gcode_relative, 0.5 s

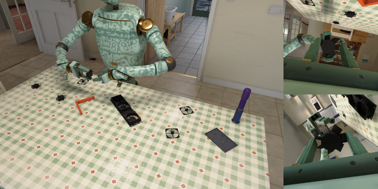R 440 -17 191, -2 99 -14, -29 -14 -95, 68. L 439 46 181, 1 -92 -39, 100 1 0, 46. Base. Camera 1301 755 821, -74 -34 -58, -42 91 1

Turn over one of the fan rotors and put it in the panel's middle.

T1 G91 G1 X1.0 Y14.6 Z-0.4 A0.5 B0.4 C-0.4 S64.6
T2 G91 G1 X-0.4 Y-9.6 Z1.1 A-0.1 B0.0 C-0.2 S45.9
